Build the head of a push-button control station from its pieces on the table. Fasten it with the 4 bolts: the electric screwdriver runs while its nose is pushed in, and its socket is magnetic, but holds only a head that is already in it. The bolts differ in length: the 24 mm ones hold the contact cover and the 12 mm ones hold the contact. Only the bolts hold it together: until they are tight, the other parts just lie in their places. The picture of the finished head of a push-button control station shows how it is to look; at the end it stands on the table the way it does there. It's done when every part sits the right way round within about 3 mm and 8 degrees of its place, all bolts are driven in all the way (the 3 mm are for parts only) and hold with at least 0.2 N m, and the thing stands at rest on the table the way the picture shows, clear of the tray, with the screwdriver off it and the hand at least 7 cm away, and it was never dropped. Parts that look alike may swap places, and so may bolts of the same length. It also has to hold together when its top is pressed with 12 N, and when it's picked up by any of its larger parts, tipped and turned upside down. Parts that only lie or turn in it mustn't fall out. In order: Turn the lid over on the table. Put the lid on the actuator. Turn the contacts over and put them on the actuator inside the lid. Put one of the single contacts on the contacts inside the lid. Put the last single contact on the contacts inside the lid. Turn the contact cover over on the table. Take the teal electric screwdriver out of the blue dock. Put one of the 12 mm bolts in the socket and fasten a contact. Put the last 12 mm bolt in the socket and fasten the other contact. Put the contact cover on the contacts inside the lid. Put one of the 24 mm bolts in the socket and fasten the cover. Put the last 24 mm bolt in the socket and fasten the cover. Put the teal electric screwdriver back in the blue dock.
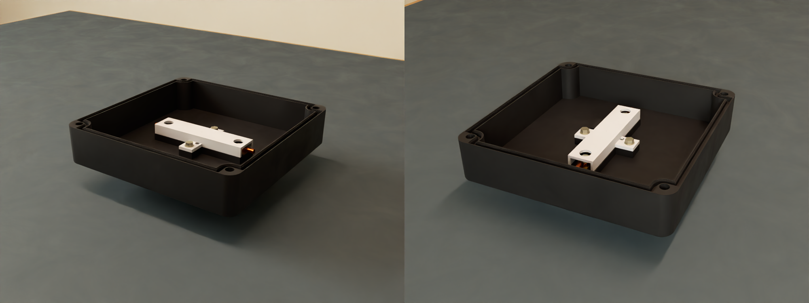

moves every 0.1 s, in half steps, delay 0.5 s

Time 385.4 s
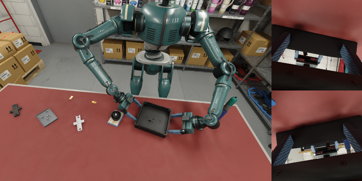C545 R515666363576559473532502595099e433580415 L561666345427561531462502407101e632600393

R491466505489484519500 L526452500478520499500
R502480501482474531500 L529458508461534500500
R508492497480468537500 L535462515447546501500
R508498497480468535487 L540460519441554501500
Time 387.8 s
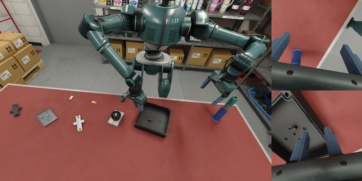C545 R518654362515599499417513554030e457555396 L605617365487599503496497600101e667568411

R499514502
hold
L501498498
R500500500
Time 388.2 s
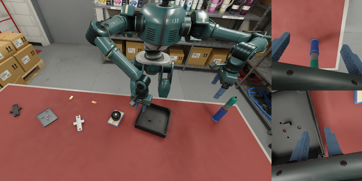C545 R519657362499600503405498531030e464559393 L613611368496600498538503592101e669564414

hold
hold
hold
hold
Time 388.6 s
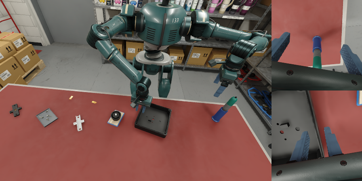C545 R519659362500600503405499531030e463561393 L613610368498600497542504591101e669565414

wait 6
R500500500500500500497
R500508500
R500518500500500500495
R500526500
R500532500
R502532501
R502526501e503524499
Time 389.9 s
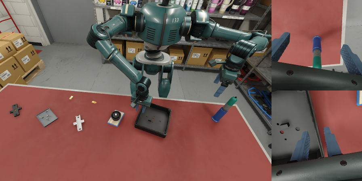C545 R519659362500600503405499531027e463561393 L613610368498600497542503591101e669565414

R500520500 Le500500500
R498516499e495524502
R499508497 Le500494500
Re497512503
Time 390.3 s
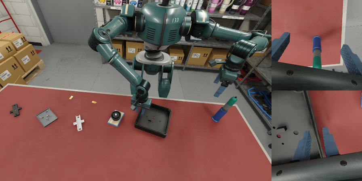C545 R519665362500600503405499531024e464564392 L613610368498600497542503591101e669565414

R501498498 Le502494501
hold
hold
R501498498500500500476
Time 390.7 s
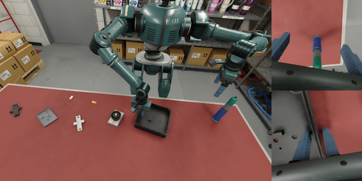C545 R519669363500600503405499531024e464570392 L613610368498600497542503591101e669565414

hold
hold
hold
hold
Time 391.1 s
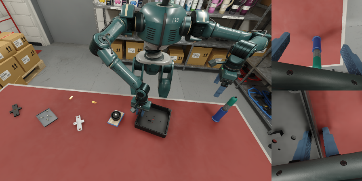C545 R519669362500600503405499531024e464570392 L613610368498600497542503591101e669564414

hold
hold
hold
hold
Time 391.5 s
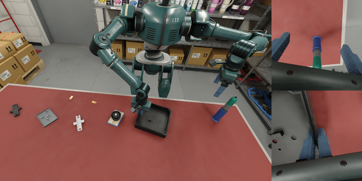C545 R519669362499600503405499531008e464570392 L613610368498600497542503591101e669564414

hold
R500500500500500500500
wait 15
R500496500
R500484500
R500470500
R501454498
R499444497499496497500
R491440492499490497500
R476448485499476497500
R455466472499454497500
R439480460499436497500
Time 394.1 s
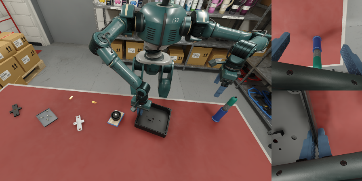C545 R519665362498600503405497531008e463567393 L613610368498600497542503591101e669564414

R429488454499428497500
R424490454498424499500
R426490455498424499500
R427488453499422497500
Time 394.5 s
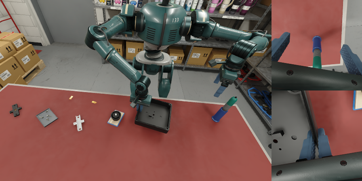C545 R515654360499600503402498518008e458562395 L613610368498600497542503591101e669564414

R424486454501422498500
R422488453500424500500
R426488455498424499500
R432496462501430498500
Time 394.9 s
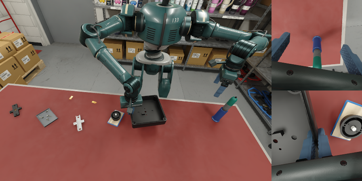C545 R501652352497600502406498465008e451563398 L613610368498600497542503591101e669564414

R447508471501446498500
R469520482501466498500
R489526491
R499522497502496501500e512508492
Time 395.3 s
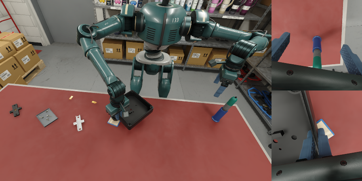C545 R484650342497600500439498420008e447565401 L613610368498600497542503591101e669564414

hold
hold
hold
R499498502503500499500
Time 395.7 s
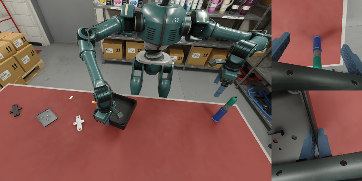C545 R474652337498600499470498405008e447569401 L613610368498600497542503591101e669564414

hold
hold
R501498503503500499500
hold
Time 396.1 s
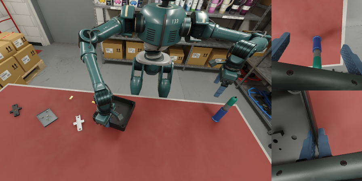C545 R475655337497600499471498404008e448569400 L613610368498600497542503591101e669565414

hold
R500496500
hold
R502496501503500499500
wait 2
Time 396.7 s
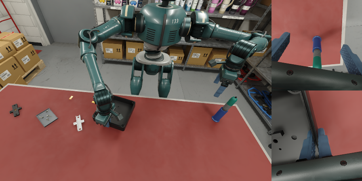C545 R474655337497600499471498404008e448569400 L613610368498600497542503591101e669565414

hold
hold
hold
hold
hold
R499498502
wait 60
R500502500
R500504500
R502508501
R501508503503500499500
R501508503
R502508501
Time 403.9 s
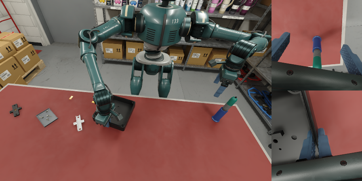C545 R474655337498600499471499404008e448570400 L613610368498600497542503591101e669565414

R504508502503500499500
R502506501
R502504501
R502504501
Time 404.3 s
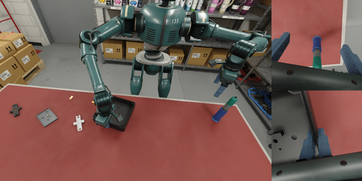C545 R474657337498600500471499404008e449571400 L613610368498600497542503591101e669565414

R501502498
R501500498
R502496501
R501496503
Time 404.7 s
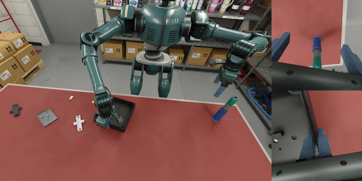C545 R475659337498600500471500404008e450572399 L613610368498600497542503591101e669565414

R497496501
hold
R501498498
R503498499
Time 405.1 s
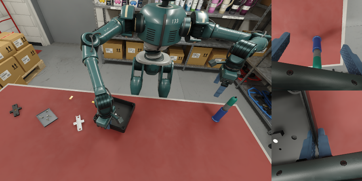C545 R475660337498600500471500404008e450573399 L613610368498600497542503591101e669565414

R503496503
R500496504
R498498499
R499498497
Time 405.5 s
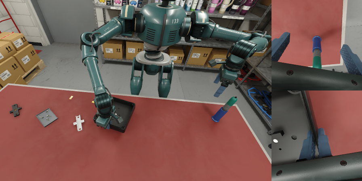C545 R475660337498600500471500404008e450573399 L613610368498600497542503591101e669565414

R503498499
R504498502
R501498503
hold
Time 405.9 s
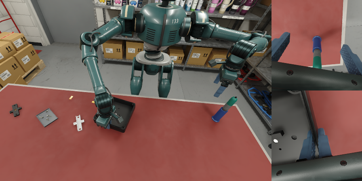C545 R475660337498600500470499404008e450572399 L613610368498600497542503591101e669565414

R499500502500500500500
R501502503
R501504503497500501500
hold
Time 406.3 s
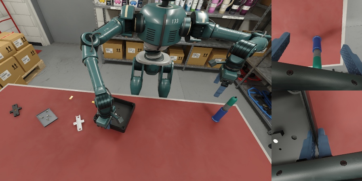C545 R475660337498600500471499404008e450573399 L613610368498600497542503591101e669565414

R499504502
R499504502500500500500
hold
R501502503
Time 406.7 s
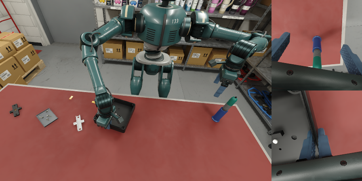C545 R475660337497600498471498404008e449572400 L613610368498600497542503591101e669565414

hold
hold
hold
hold
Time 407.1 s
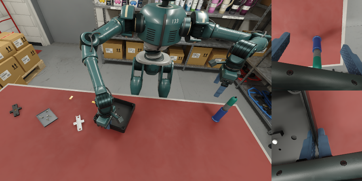C545 R475660337497600498470497405008e449572400 L613610368498600497542503591101e669565414

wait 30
R501504503497500501516
hold
hold
hold
R500498500
R500492500
R498482499
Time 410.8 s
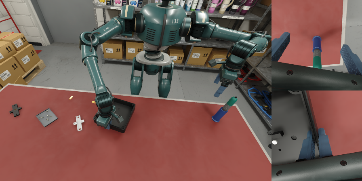C545 R475661337497600497470496405018e449572400 L613610368498600497542503591101e669565414

R499468497
R501458498
R500448500
R498448499
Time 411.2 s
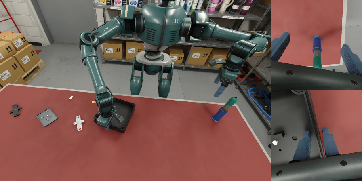C545 R475660337497600497470496405024e448572400 L613610368498600497542503591101e669565414

R500458500
R500474500
R502490501
R501496498
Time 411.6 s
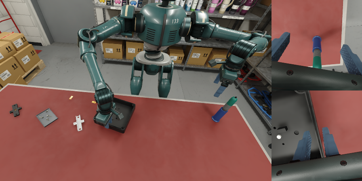C545 R475652337497600496470496405024e447567401 L613610368498600497542503591101e669565414

hold
R500500500
hold
hold
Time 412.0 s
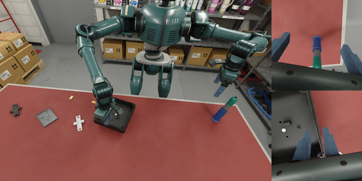C545 R475646337497600496470496405024e445564402 L613610368498600497542503591101e669565414

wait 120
B500497500
B500493500
B500489500
B500485500
B500480500
B500476500
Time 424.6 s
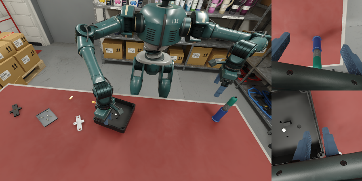C545 R475646337497600497470496405024e445564402 L613610368498600497542503591101e669565414

B500473500
B501470500
B501467500
B500464500
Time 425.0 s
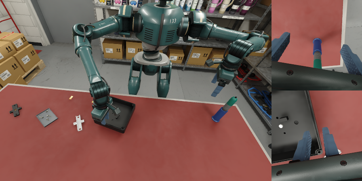C545 R470646338497600497470496405024e439564402 L608610368498600497542503591101e663565414

B500463500
B500462500
B501461500
B501461500
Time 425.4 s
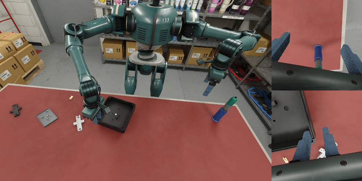C545 R460646338497600496470496405024e430564403 L598610369498600497542504591101e654565415

B500461500
B500462500
B500463500
B501465500
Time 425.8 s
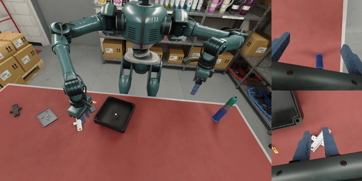C545 R442646339497600497470496405024e411564404 L581610370498600497542503591101e634565416

B500468500
B500470500
B500473500
B501477500
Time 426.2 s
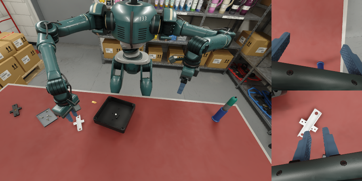C545 R426646341497600496470496405024e395564405 L564610371498600497542503591101e618565417

B500482500
B500486500
B500490500
B500494500
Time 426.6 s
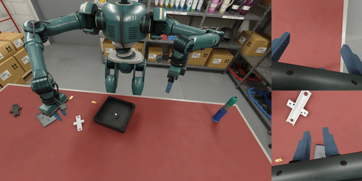C545 R413646342497600496470496405024e382564406 L551610372498600497542503591101e605565418

hold
hold
hold
hold
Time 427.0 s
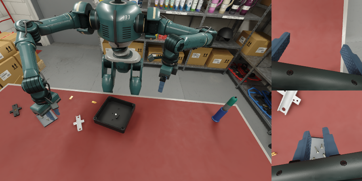C545 R406646342497600496470496405024e376564407 L544610373498600497542503591101e599565418

hold
hold
hold
hold
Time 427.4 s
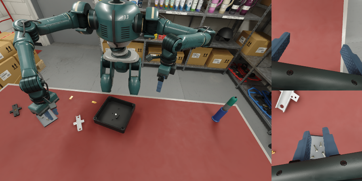C545 R405646342497600497470496405024e375564407 L543610373498600497542503591101e599565419

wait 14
R497500501
R488500503500502500500
R472502510500506500500
R451506518500510500500
R430508526501514498505
R416508533501516498500
R410508537503516499505
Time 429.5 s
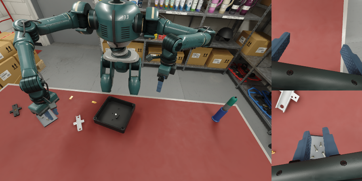C545 R404646342497600497470496405024e375564407 L543610373498600497542503591101e599565419

R407510538502516501500
R407512534502518501507
R405512533500518500500
R405510533501518498500
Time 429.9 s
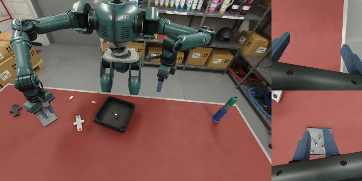C545 R393647346497600497463496407029e367565414 L543610373498600497542503591101e599565419

R406508536501518498500e473500536
R405508537502518501500
R406508536502516501500
R403510537502516501505
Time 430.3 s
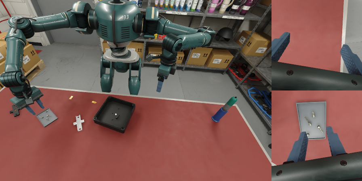C545 R373649353497600498451497413040e358566423 L543610373498600497542503591101e599565419

R402508536500518500500
R405510537500518500500
R407510538502518501497
R417512536502516501500
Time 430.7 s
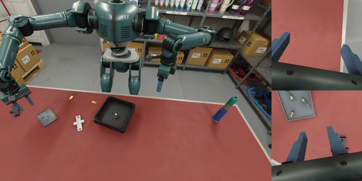C545 R354651361497600499441498420040e353567430 L543610373498600497542504591101e599565419

R434518526500512500500
R458524517500508500500
R482526505
R496522500
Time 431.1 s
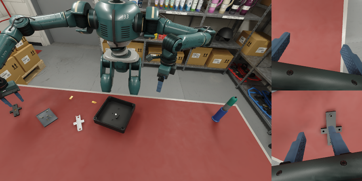C545 R334653368498600500431499428045e351569435 L543610373498600497542503591101e599565419

R501512498
R500504500
hold
hold
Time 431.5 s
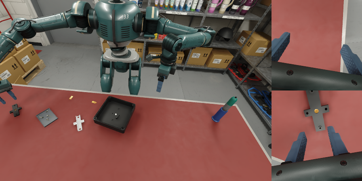C545 R322657373498600501425499434042e352573434 L543610373498600497542503591101e599565419

hold
hold
hold
hold
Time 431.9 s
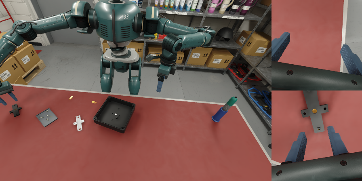C545 R321659373498600501425499433042e352574433 L543610373498600497542503591101e599565419

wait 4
R501504498500500500497
R500514496500500500507
R500526496500500500506
R500536496
R499536497
R501532498
R500524500
R502520501
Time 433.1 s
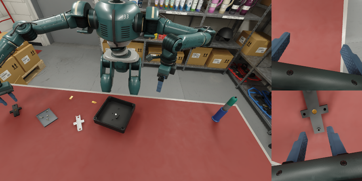C545 R321661372498600501425499434039e353576432 L543610373498600497542503591101e599565419

R500514500
hold
R500502500
hold
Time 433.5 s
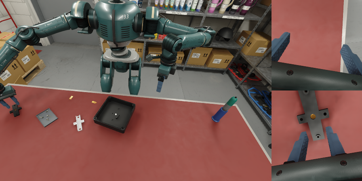C545 R322668372498600501425499434036e356581429 L543610373498600497542503591101e599565419

R499500502500500500464
hold
hold
hold
